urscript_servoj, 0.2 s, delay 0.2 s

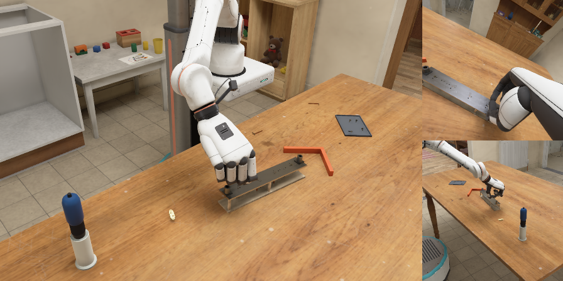R joints 54 44 76 30 54 -83, 587 -486 79, 2 16 -99, 99 -17 -1, 0, tips 25 57 154, 26 76 156, 9 62 97, -14 58 86, -31 57 78. Torso joints 448. Base. Camera 1100 -1087 717, -60 58 -55, 69 72 1
servoj([0.9354, 0.7692, 1.3202, 0.5202, 0.9393, -1.4450])
rq_move(255)
set_thumb([0.025, 0.057, 0.154])
set_index([0.026, 0.076, 0.156])
set_middle([0.009, 0.062, 0.097])
set_ring([-0.014, 0.058, 0.086])
set_little([-0.031, 0.057, 0.078])
set_torso([0.448])
set_base([0.000, 0.000, 0.0000])

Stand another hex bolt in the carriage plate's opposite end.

servoj([0.9386, 0.7817, 1.3222, 0.5433, 0.9140, -1.4646])
set_thumb([0.024, 0.059, 0.153])
set_index([0.026, 0.075, 0.155])
set_ring([-0.015, 0.058, 0.086])
set_little([-0.030, 0.057, 0.078])
set_base([0.000, 0.000, -0.0001])
